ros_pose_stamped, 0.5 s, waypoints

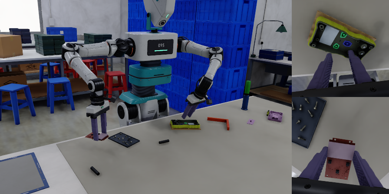R 352 -520 828, 4 2 -100, 53 -85 0, 61. L 386 35 831, -45 -4 -89, 8 -100 0, 40. Base. Camera 1413 -984 1401, -78 54 -31, 56 83 3
right_pose: {position: {x: 0.3522, y: -0.5195, z: 0.8284}, orientation: {x: -0.962, y: -0.273, z: -0.024, w: 0.005}}
right_gripper: {position: 0.0607}
left_pose: {position: {x: 0.3861, y: 0.0350, z: 0.8309}, orientation: {x: 0.972, y: 0.039, z: -0.233, w: 0.009}}
left_gripper: {position: 0.0397}
base: {forward: 0.0000, left: 0.0000, turn_left: 0.000}

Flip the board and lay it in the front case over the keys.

right_pose: {position: {x: 0.3788, y: -0.3913, z: 0.8446}, orientation: {x: -0.895, y: -0.387, z: -0.202, w: 0.092}}
right_gripper: {position: 0.0578}
left_pose: {position: {x: 0.3961, y: 0.0460, z: 0.8429}, orientation: {x: 0.869, y: 0.268, z: -0.397, w: 0.123}}
base: {forward: -0.0001, left: 0.0000, turn_left: 0.000}
